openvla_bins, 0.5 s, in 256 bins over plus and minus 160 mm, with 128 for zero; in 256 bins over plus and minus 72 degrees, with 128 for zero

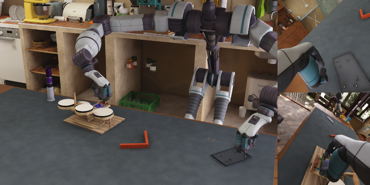R -201 40 1776, -1 93 37, 79 23 -57, 2, tips 24 43 133, 27 75 135, 9 55 83. L 440 244 1342, -1 93 37, 78 -23 58, 0, tips 24 -44 134, 27 -72 136, 9 -54 93. Base. Camera 1547, 0 -93 -37

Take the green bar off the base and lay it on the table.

182 139 95 128 128 128 0 128 128 128 128 128 128 128 128 128 128 128 128 128 128 128 0 128 128 128 128 128 128 128 128 128 128 128 128
